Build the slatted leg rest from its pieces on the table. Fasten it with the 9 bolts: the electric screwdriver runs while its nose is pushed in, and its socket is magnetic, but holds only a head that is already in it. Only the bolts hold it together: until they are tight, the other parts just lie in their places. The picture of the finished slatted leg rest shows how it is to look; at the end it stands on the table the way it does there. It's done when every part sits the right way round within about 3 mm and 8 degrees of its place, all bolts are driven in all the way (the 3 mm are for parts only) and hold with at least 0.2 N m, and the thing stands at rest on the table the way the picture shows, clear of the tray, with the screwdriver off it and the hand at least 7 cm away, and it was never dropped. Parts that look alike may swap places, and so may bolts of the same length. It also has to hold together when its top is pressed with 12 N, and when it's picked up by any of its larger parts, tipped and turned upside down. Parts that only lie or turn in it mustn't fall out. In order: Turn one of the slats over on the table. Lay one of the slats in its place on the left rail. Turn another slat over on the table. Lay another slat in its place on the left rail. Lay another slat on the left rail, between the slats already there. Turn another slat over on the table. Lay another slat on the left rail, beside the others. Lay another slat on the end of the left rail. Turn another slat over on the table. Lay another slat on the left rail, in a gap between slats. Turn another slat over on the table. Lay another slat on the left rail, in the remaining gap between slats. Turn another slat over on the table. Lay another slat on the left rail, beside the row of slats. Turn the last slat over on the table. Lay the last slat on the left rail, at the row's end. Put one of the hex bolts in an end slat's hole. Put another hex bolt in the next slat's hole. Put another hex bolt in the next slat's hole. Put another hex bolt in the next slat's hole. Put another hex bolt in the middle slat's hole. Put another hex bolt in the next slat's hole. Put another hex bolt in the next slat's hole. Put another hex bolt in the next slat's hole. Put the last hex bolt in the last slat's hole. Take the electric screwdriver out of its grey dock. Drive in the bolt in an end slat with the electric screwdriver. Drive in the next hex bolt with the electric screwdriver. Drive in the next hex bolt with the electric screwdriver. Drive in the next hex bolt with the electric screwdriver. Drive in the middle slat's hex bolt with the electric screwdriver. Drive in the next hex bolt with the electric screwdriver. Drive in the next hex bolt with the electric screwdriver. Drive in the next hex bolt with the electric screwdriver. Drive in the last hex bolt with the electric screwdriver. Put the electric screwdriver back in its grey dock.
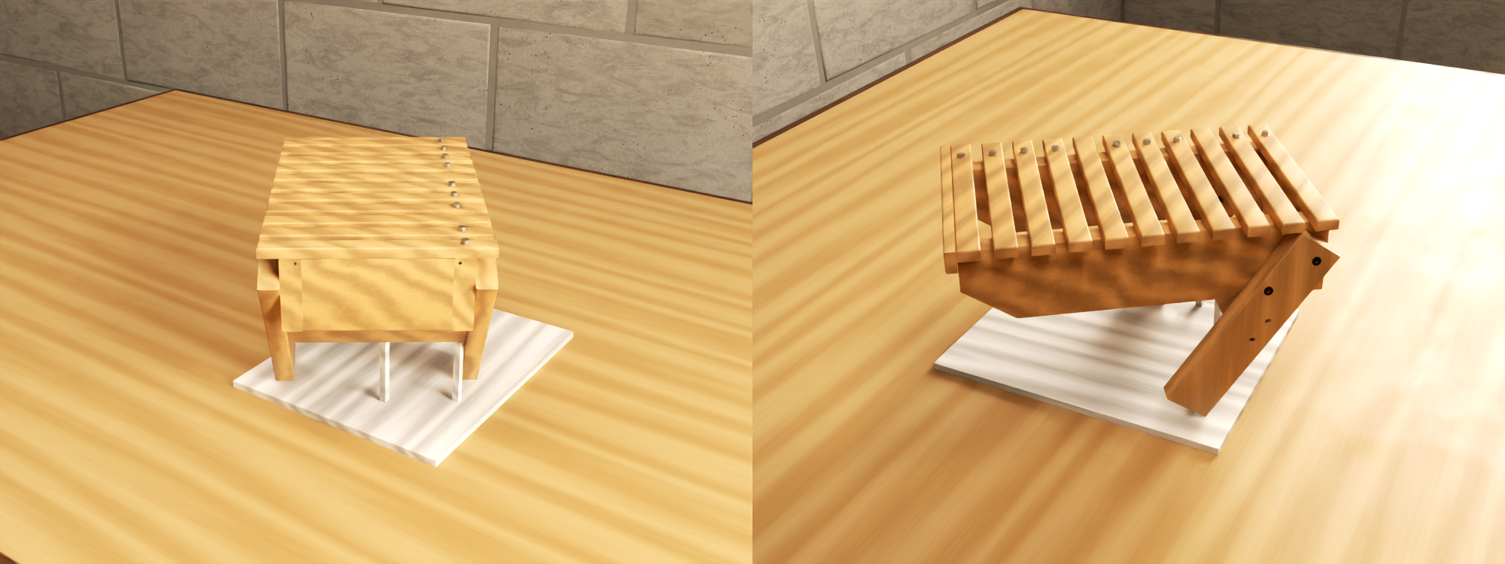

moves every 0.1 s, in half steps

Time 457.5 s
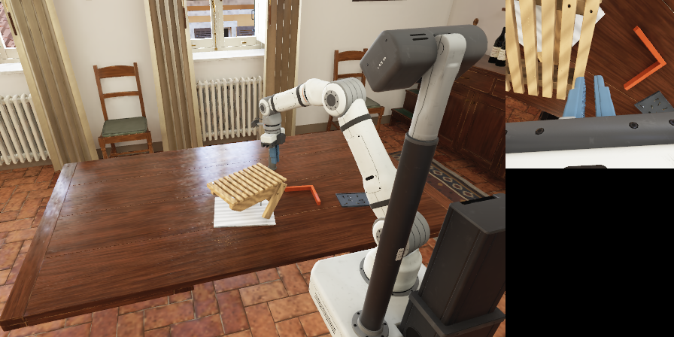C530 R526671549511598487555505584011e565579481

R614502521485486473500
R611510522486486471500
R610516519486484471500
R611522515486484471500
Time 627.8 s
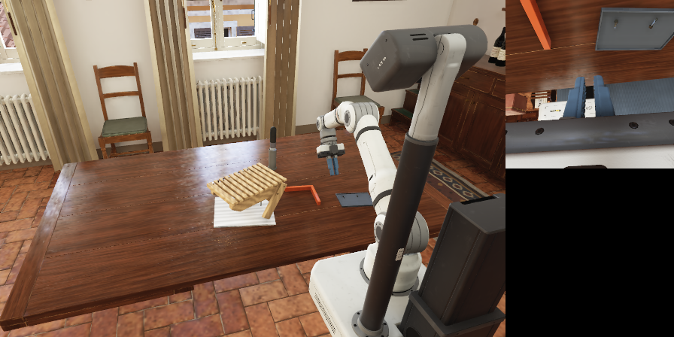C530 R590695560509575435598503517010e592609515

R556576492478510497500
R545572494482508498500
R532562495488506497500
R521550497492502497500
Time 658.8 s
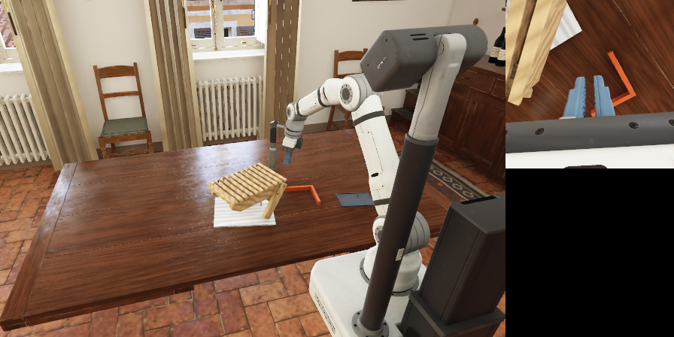C530 R538678560489599501531502595010e576575483

R562500505494472477500
R562502505494472477500
R562502505495470475500
R563500504498470474500
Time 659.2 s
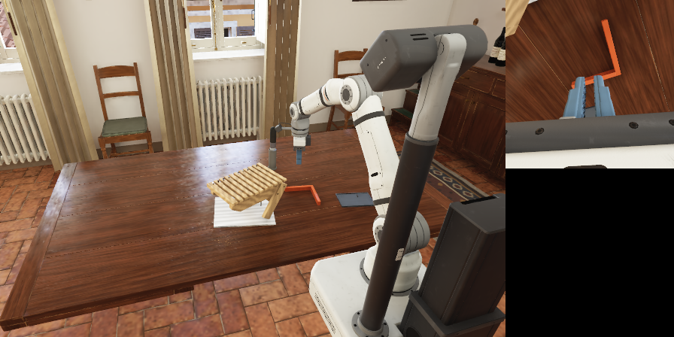C530 R551679562506600497510503599010e577577485

R564500502500472476500
R565500500500472476500
R563500499502470475500
R563500499502470475500
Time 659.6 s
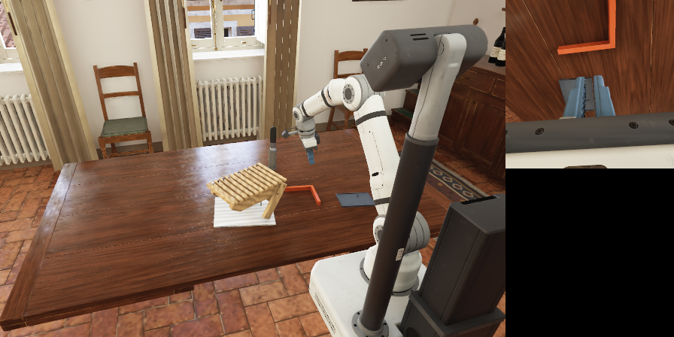C530 R565679562524597500489502599010e579576484

R560500500504470476500
R559502502505470475500
R558506500507470476500
R557508502508472477500
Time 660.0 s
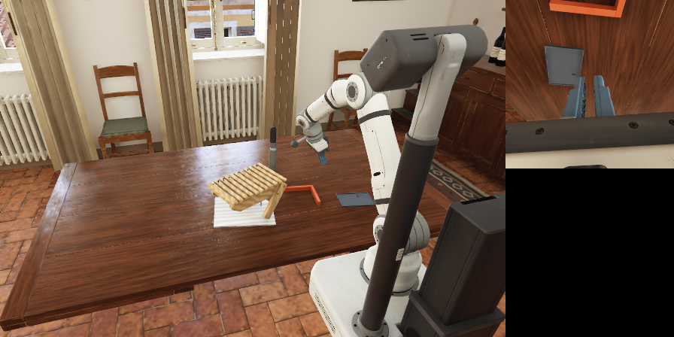C530 R578680562540591511467503595010e581574482

R558510503510472478500
R557514505510470478500
R557522502513470477500
R554528498515472478500
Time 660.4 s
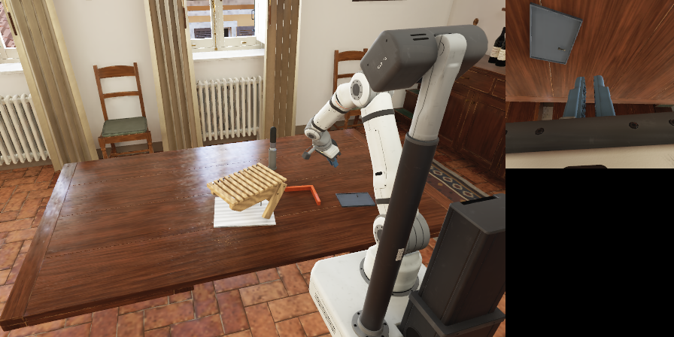C530 R591683563550582528448503586010e583572480

R549530495512474482500
R544530496511474483500
R538532497513476485500
R536534497512478486500
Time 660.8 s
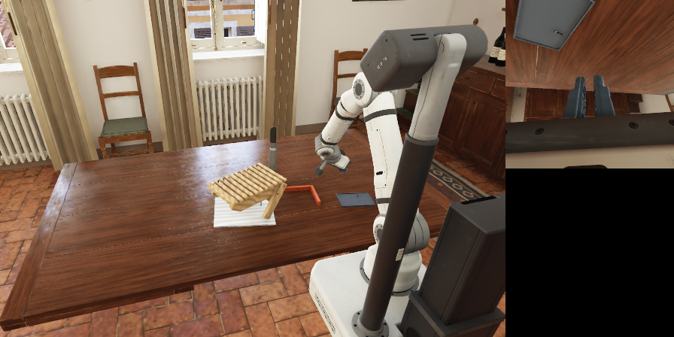C530 R600690563553572544434503575010e585572481

R534534496511480488500
R532536495512482489500
R533536494512482489500
R532536492512480489500
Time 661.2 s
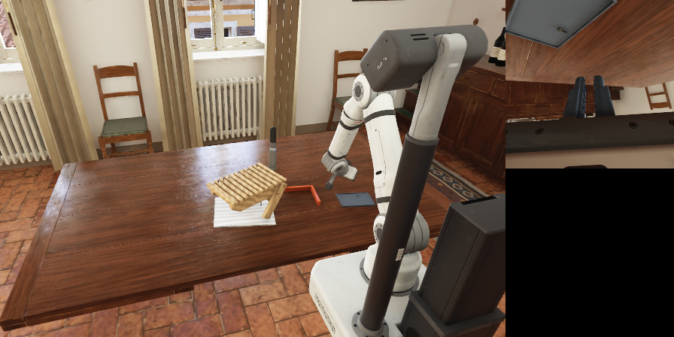C530 R608697562552564557424503565010e587576486

R533536494514478490500
R533540494516478491500
R534542496516478491500
R531544497516478491500
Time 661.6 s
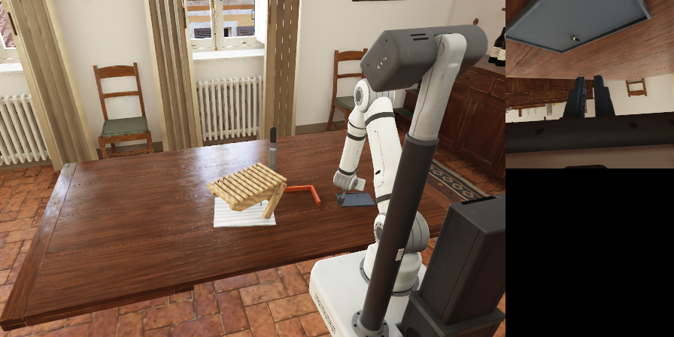C530 R615706561546554571415502553010e592583495

R525544495513482492500
R518544495509486494500
R509534497
R504522498
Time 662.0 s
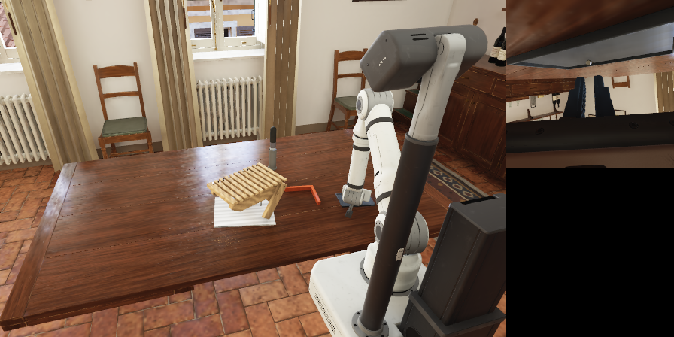C530 R619715560540547579410503544010e596593505

R500508500
hold
hold
hold
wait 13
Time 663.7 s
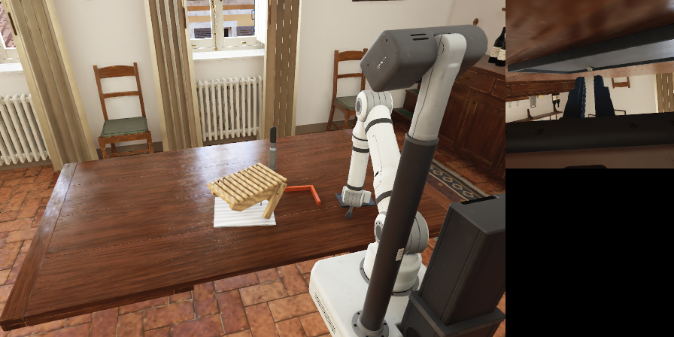C530 R619716560540547579410503544010e596594506

R500504500502498501500
R497506501502494501500
R500508500
R500508500500498500500
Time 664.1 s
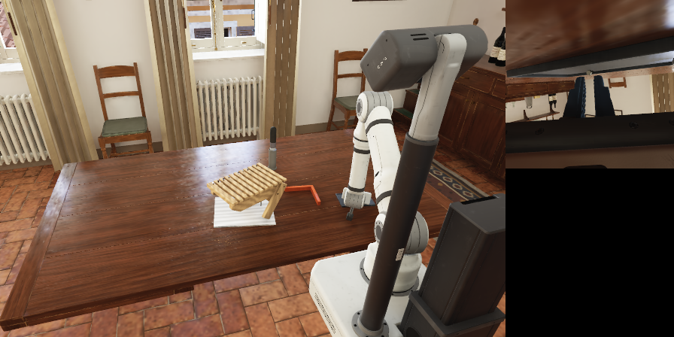C530 R619717560538546580409502542010e597596507

R500508500
R500506500
R500504500
R500504500
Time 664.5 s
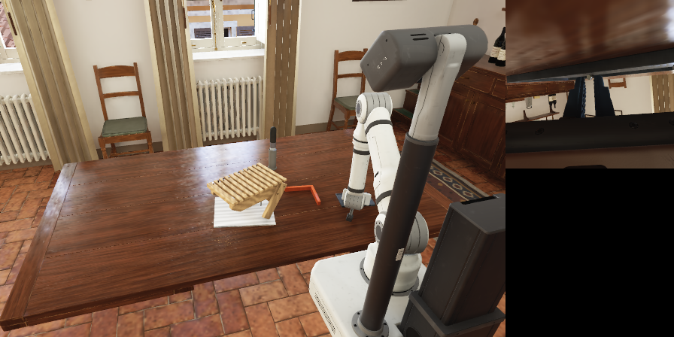C530 R619718560538546580409502542010e597597508

R500504500
R500504500
R500504500
R500500500
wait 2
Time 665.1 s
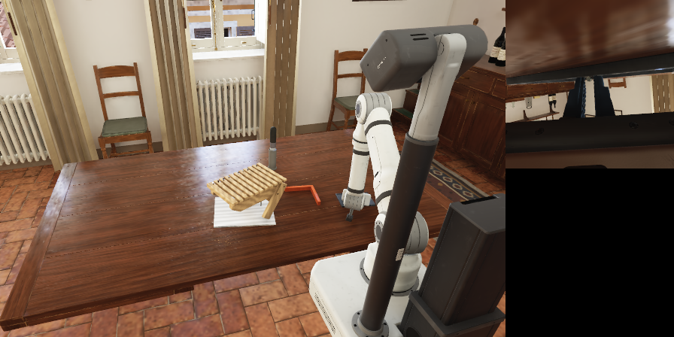C530 R619719560538546580409502542010e597598508

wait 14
R500500500500500500490
hold
hold
hold
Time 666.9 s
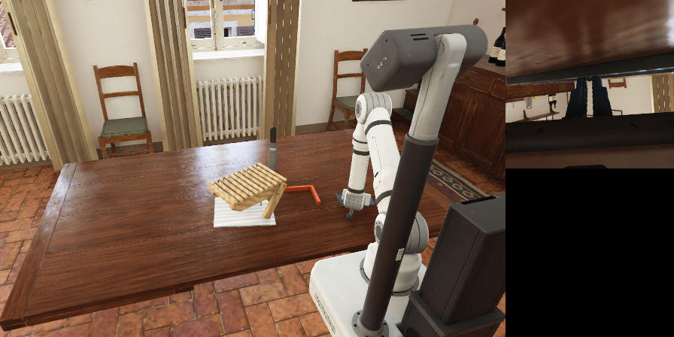C530 R619719560538546580409502542006e597598508

hold
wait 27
R498492499
R498480499
R491468499497506501500
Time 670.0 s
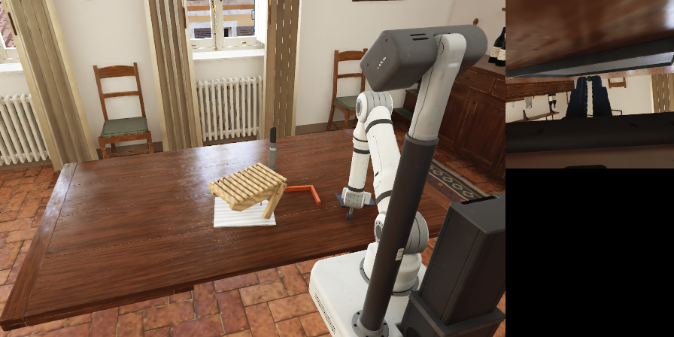C530 R619716560538547580409502542006e597596507

R481462499491514503500
R469466499487522505500
R465474498486528507500
R463482497486530507500
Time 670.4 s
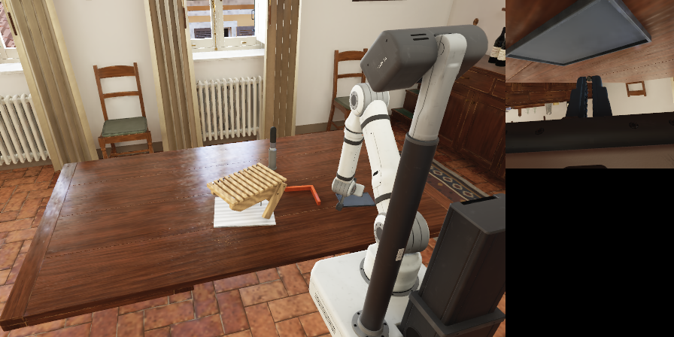C530 R612710560549555568418503556006e589586499

R461484498486528507500
R462482496486526507500
R465482495486526507500
R466484496486526510500
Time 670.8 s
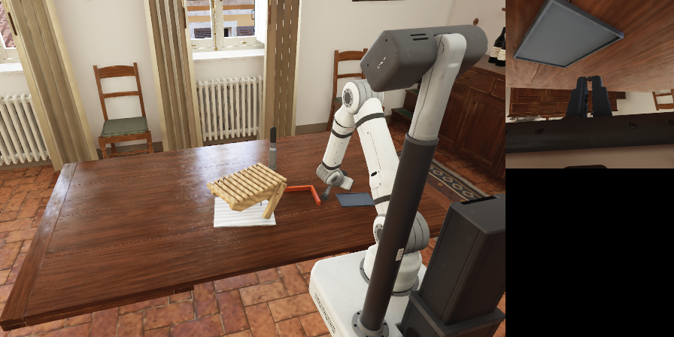C530 R604706559557564551430506571006e582582493

R465486498488526511500
R462486499488526511500
R458486498488526511500
R458484498488528511500
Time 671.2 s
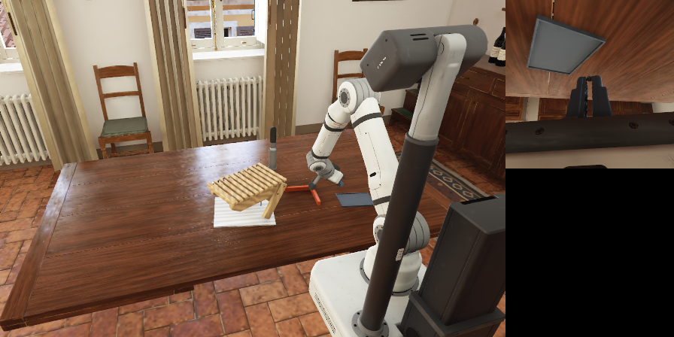C530 R596703558560573534444507582006e578581490

R455484496487532513500
R453484495487532515500
R450482492489532517500
R448480491489532517500
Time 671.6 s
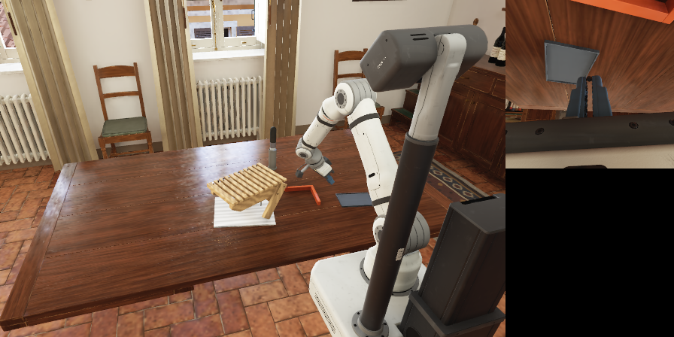C530 R585700557557581514463510592006e575581490

R450480492489532517500
R451482494489532517500
R450480495490532518500
R449480497492532519500
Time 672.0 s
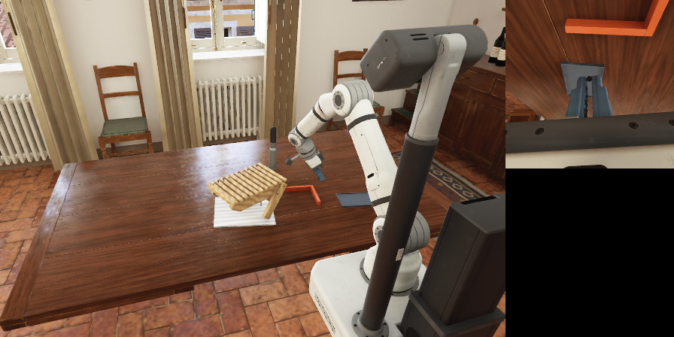C530 R574695555547588495484514598006e574583491

R448478499494532520500
R447480500494532520500
R444480501494532520500
R444480501495532521500
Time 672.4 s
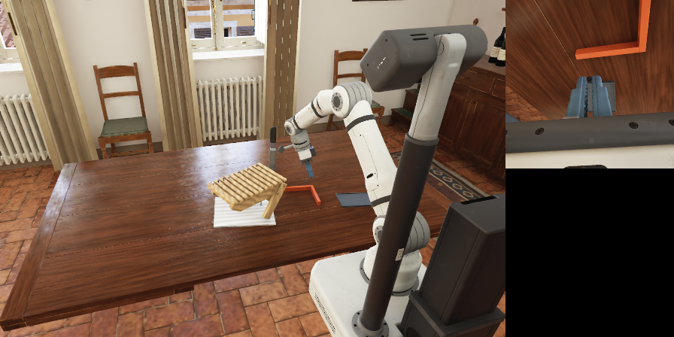C530 R562691555531593482505517598006e573584492

R443480502497532522500
R445478504498532521500
R443478502498532521500
R444476501500532522500
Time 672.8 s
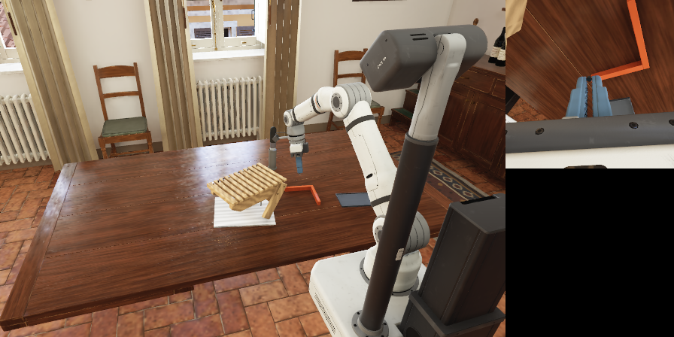C530 R549686556512596476525521594006e573585493

R447474500503530521500
R447474500503530521500
R443476502504532522500
R442476504505532521500
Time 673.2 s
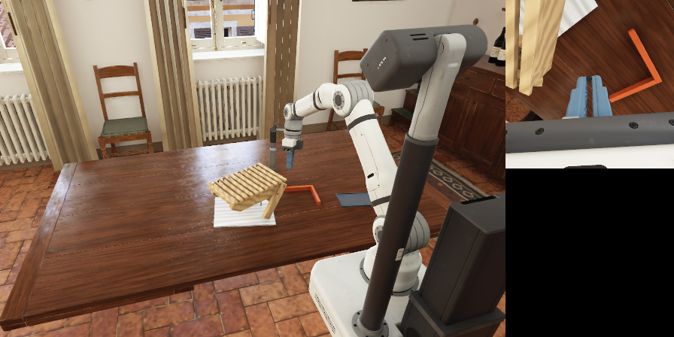C530 R537681556491597478543524587006e574583491

R443476505505532521500
R442476507508530520500
R442474507508530520500
R441474506511532519500
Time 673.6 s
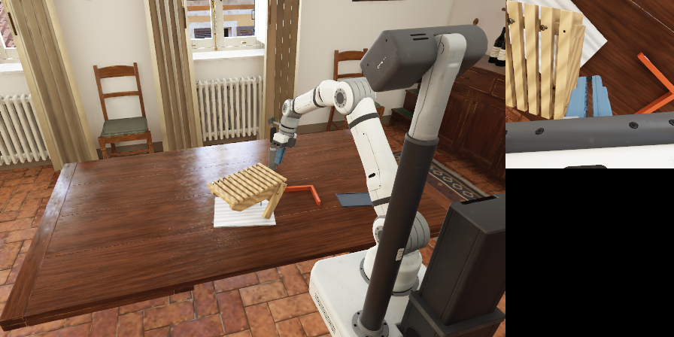C530 R524676558473596487558527577006e574580487

R441476508511532519500
R444476508512530518500
R447476507513528516500
R455488506511524512500
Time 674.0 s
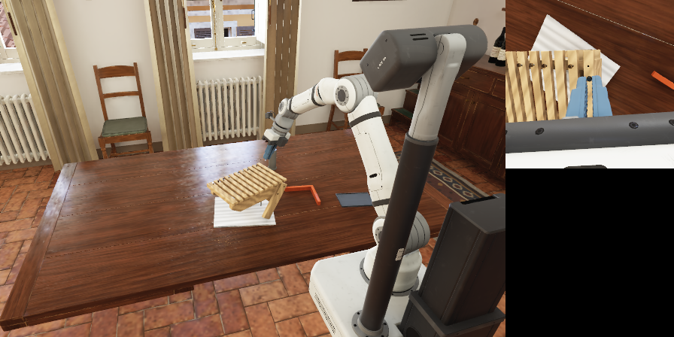C530 R512671560461592503570528565006e573576482

R469508503509516508500
R482522502504510505500
R493522500
R499514497
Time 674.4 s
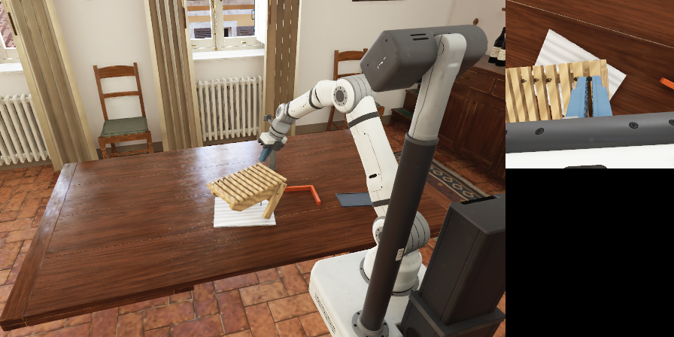C530 R509675560458591508574529561006e571576481

hold
R501502498
hold
hold
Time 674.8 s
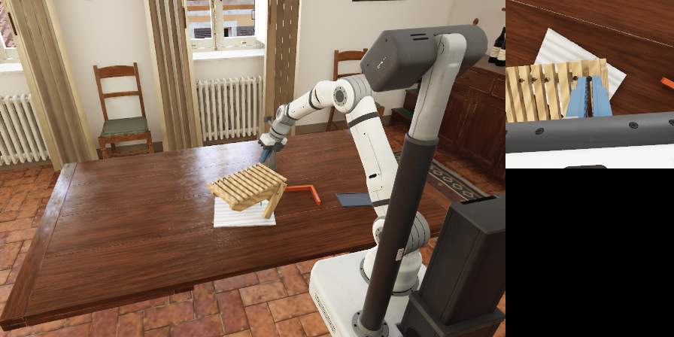C530 R509675560458591508574529561006e571576482

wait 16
R500500500
R500502500
R500502500502500501500
R502502501
R502502501
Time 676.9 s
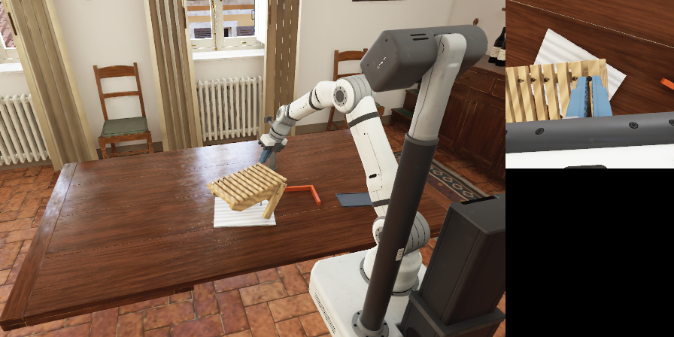C530 R509676560458590508573529562006e571576482

hold
R500502500
R500502500
hold
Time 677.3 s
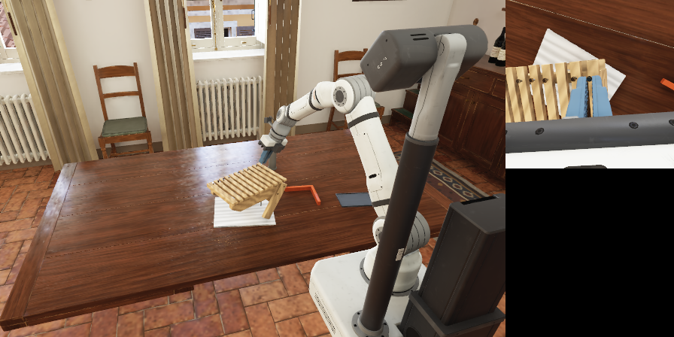C530 R509676560458590508573529562006e571577482

R500502500
hold
R500502500
R500502500
R500502500
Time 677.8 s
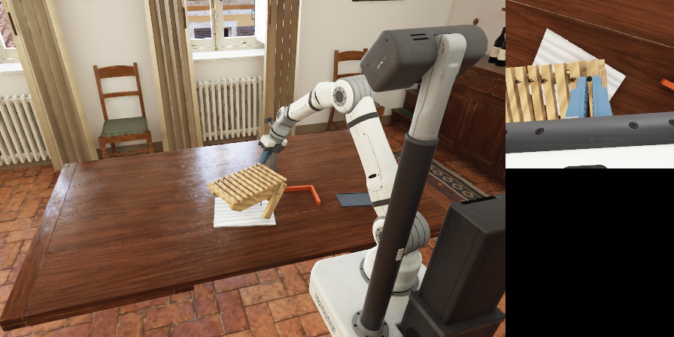C530 R509677560458590508573529562006e571577482

R500502500
hold
R502504501
hold
R500502500
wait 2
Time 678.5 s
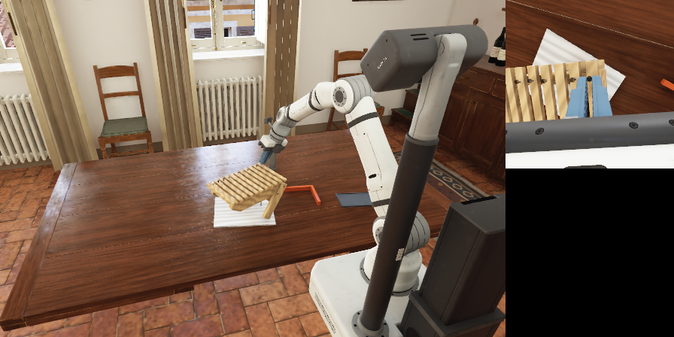C530 R509677560458590508573529562006e571577482

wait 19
R500500500
R500498500
R501496498
R501494498
hold
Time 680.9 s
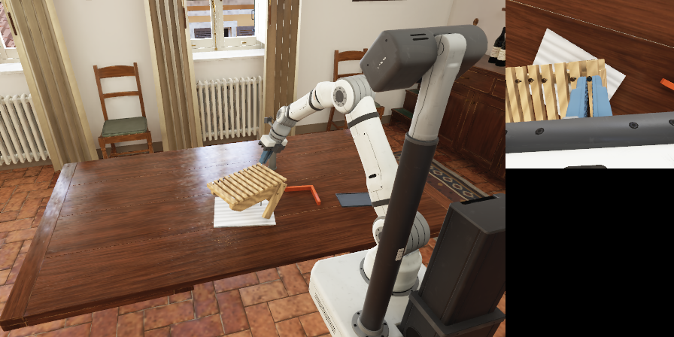C530 R509676560458590508573529562006e571577482

hold
hold
R501498498
hold
hold
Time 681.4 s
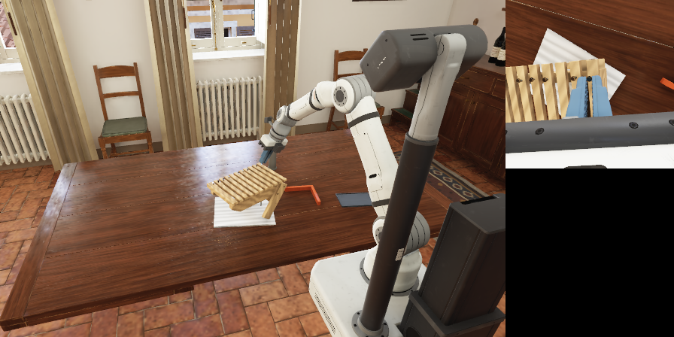C530 R510676560458590508573529562006e571576482

hold
hold
hold
hold
hold
R500500500
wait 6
R500500500
R500502500
hold
R500502500
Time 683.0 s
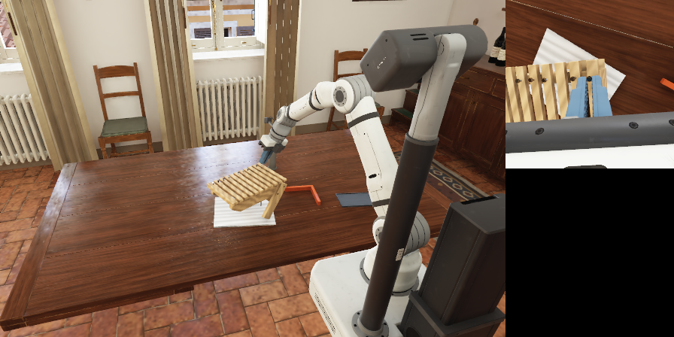C530 R509676560458590508573529562006e571577482

R500502500
R500502500
R500502500
R500502500
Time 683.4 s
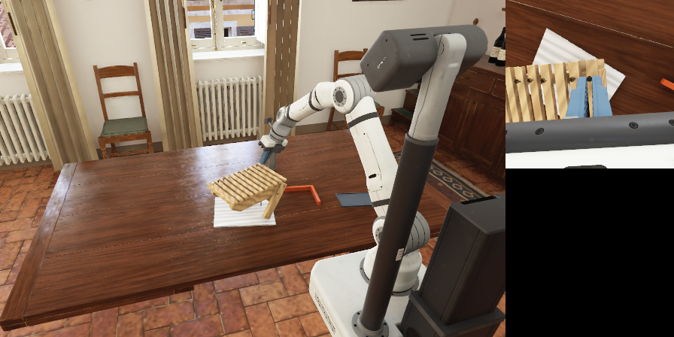C530 R509677560458590508573529562006e571577482

R500502500
hold
hold
hold
hold
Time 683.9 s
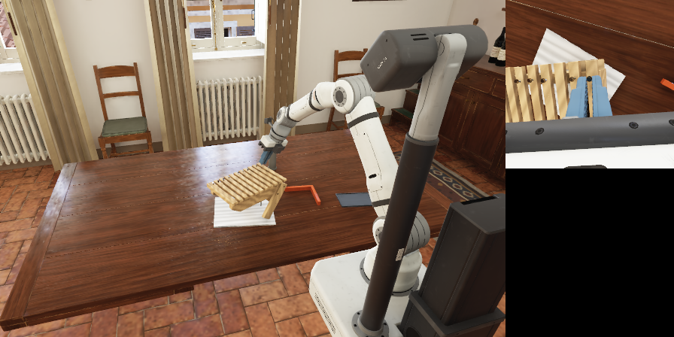C530 R509677560458590508573529562006e571577482

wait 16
R500500500
R502498501
hold
R502496501
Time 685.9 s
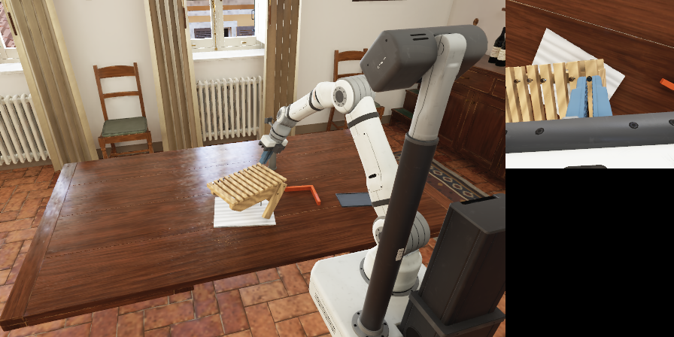C530 R510677560458590508573529562006e571577482

R501496498
hold
hold
hold
hold
R500498500
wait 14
R498502499
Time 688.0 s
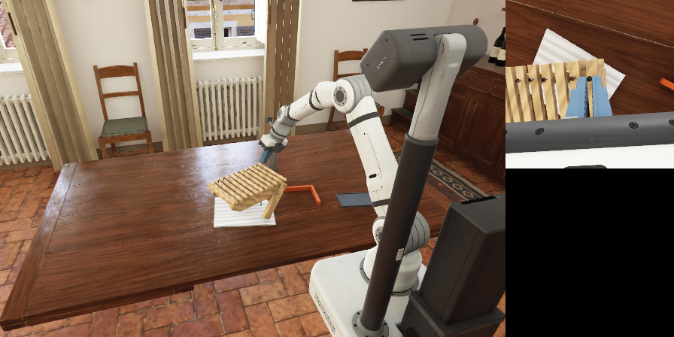C530 R510676560458590508573529562006e571577482

hold
R498502499
R500502500
R500502500
